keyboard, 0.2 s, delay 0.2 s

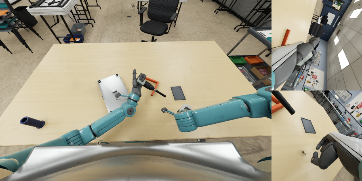R 262 559 183, 4 100 2, 73 -4 68, 3, tips 17 33 106, 18 61 108, 6 43 74. L 53 376 355, 50 -78 38, -11 -49 -87, 0, tips 66 -94 80, 22 -38 74, 5 -36 72. Base. Head -1 58. Camera 1367, 0 85 53, 100 0 0

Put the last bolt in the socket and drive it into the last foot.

-
